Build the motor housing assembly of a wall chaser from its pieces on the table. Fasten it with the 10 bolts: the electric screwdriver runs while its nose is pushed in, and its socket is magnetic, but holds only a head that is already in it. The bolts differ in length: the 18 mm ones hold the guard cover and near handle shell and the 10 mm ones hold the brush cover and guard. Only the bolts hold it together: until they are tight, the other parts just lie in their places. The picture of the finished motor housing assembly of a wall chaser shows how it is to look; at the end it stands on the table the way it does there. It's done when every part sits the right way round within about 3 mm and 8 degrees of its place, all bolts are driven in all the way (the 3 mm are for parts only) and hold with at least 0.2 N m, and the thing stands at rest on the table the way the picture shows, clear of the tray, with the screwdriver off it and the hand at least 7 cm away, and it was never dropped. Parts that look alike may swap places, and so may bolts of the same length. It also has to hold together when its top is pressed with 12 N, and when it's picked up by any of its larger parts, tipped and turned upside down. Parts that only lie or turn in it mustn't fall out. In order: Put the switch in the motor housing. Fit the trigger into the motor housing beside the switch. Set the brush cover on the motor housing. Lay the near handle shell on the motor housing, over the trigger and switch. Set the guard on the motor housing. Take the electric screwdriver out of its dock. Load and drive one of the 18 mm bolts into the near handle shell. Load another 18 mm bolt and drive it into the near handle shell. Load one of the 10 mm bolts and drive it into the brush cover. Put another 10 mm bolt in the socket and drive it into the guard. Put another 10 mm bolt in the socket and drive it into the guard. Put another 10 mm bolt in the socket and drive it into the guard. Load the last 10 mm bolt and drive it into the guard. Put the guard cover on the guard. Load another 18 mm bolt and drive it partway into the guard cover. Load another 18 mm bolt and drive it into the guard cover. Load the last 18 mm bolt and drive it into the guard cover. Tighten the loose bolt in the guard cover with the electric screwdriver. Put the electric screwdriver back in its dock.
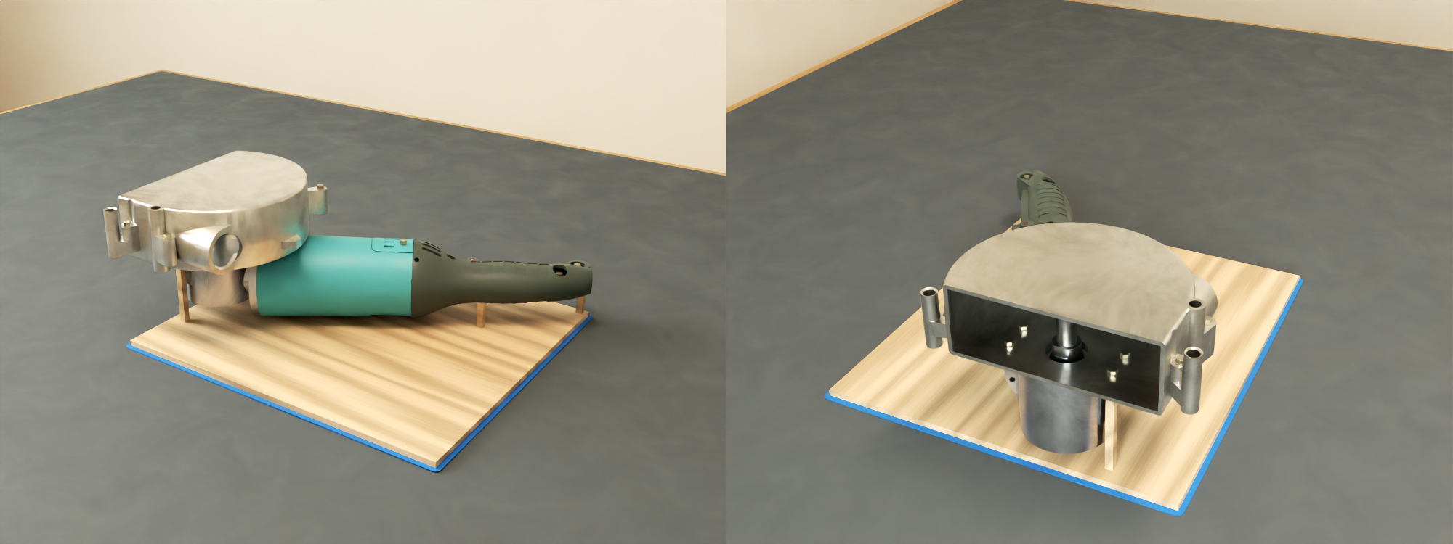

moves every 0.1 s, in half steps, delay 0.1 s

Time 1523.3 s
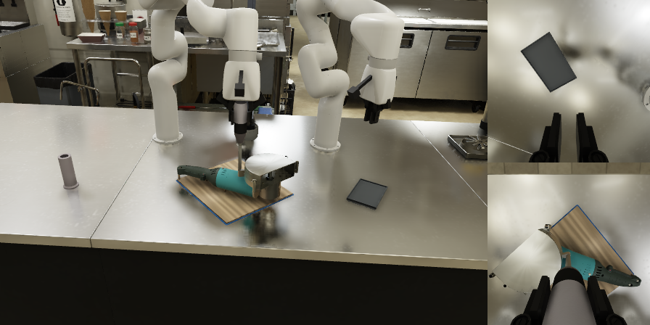C529 R500599491499598479400500506038e438528590 L603605517500600500455500589015e568533618

hold
R499514502
hold
hold
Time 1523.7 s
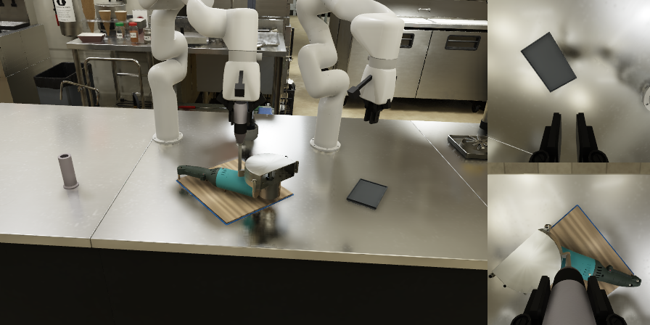C529 R500599491499598479400500506038e439528590 L603605517500600500455500589015e568533618

R498514504
hold
hold
R499514502
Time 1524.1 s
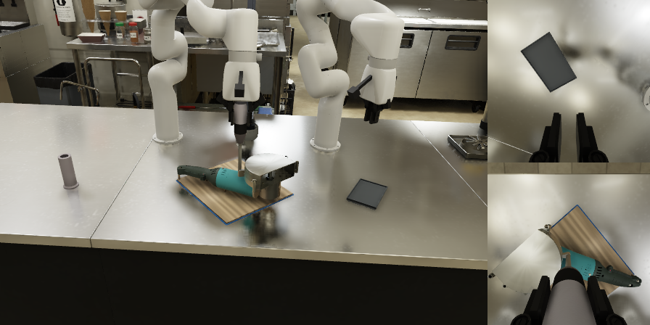C529 R500599491499598479400500506038e438528590 L603605517500600500455500589015e568533618

hold
hold
hold
hold
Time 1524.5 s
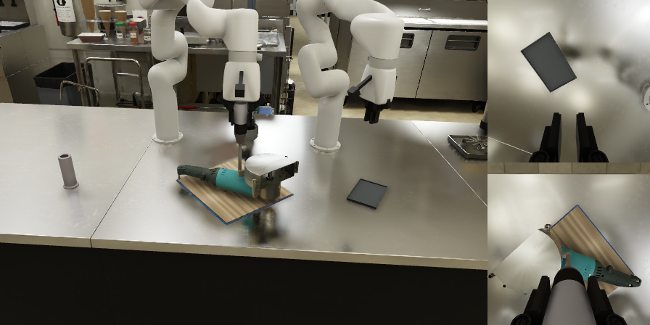C529 R500599491499598479400500506038e439528590 L603605517500600500455500589015e568533618

R498514504
hold
hold
hold
hold
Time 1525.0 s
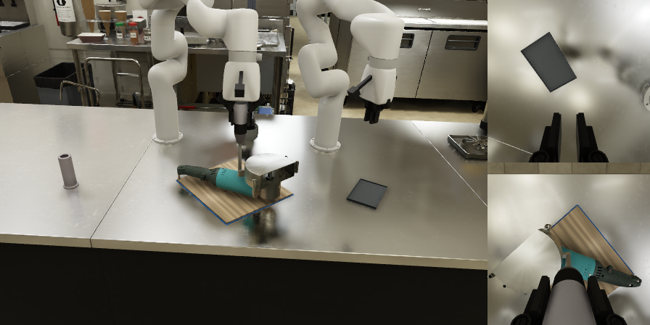C529 R500599491499598479400500506038e438528590 L603605517500600500455500589015e568533618

hold
R499516502
hold
hold
R498514504
